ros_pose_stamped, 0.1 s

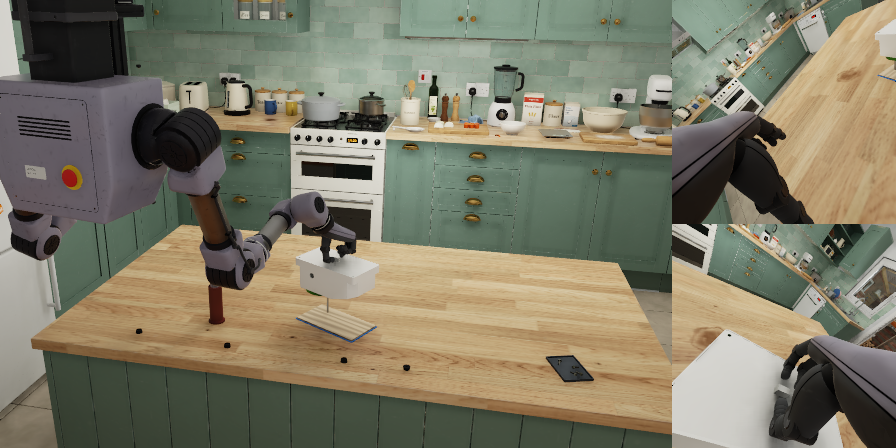R 593 -319 199, 7 -2 -100, 87 -48 7, 14, tips 16 26 108, 23 67 109, 5 44 74, -11 40 66, -27 37 60. L 500 299 313, 0 0 -100, -97 26 0, 96, tips 15 12 123, 26 -105 124, 5 -106 125, -16 -106 122, -40 -102 103. Base. Camera -971 -924 901, 88 34 -33, 37 -93 1
right_pose: {position: {x: 0.5926, y: -0.3193, z: 0.1993}, orientation: {x: 0.860, y: 0.509, z: 0.023, w: 0.026}}
right_gripper: {position: 0.0140}
right_thumb: {thumb_x: 0.0156, thumb_y: 0.0264, thumb_z: 0.1084}
right_index: {index_x: 0.0227, index_y: 0.0668, index_z: 0.1095}
right_middle: {middle_x: 0.0050, middle_y: 0.0439, middle_z: 0.0743}
right_ring: {ring_x: -0.0113, ring_y: 0.0401, ring_z: 0.0660}
right_little: {little_x: -0.0270, little_y: 0.0373, little_z: 0.0598}
left_pose: {position: {x: 0.4998, y: 0.2992, z: 0.3133}, orientation: {x: 0.609, y: -0.793, z: 0.001, w: 0.001}}
left_gripper: {position: 0.0960}
left_thumb: {thumb_x: 0.0150, thumb_y: 0.0120, thumb_z: 0.1231}
left_index: {index_x: 0.0259, index_y: -0.1054, index_z: 0.1244}
left_middle: {middle_x: 0.0050, middle_y: -0.1062, middle_z: 0.1253}
left_ring: {ring_x: -0.0161, ring_y: -0.1063, ring_z: 0.1217}
left_little: {little_x: -0.0397, little_y: -0.1020, little_z: 0.1032}
base: {forward: 0.0000, left: 0.0000, turn_left: 0.000}

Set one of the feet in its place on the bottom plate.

right_pose: {position: {x: 0.5926, y: -0.3193, z: 0.2043}, orientation: {x: 0.860, y: 0.509, z: 0.023, w: 0.026}}
right_gripper: {position: 0.0144}
right_thumb: {thumb_x: 0.0157, thumb_y: 0.0260, thumb_z: 0.1083}
right_index: {index_x: 0.0227, index_y: 0.0669, index_z: 0.1092}
right_middle: {middle_x: 0.0050, middle_y: 0.0439, middle_z: 0.0744}
right_ring: {ring_x: -0.0114, ring_y: 0.0401, ring_z: 0.0655}
right_little: {little_x: -0.0272, little_y: 0.0372, little_z: 0.0598}
left_pose: {position: {x: 0.4998, y: 0.2995, z: 0.3132}, orientation: {x: 0.609, y: -0.793, z: 0.001, w: 0.001}}
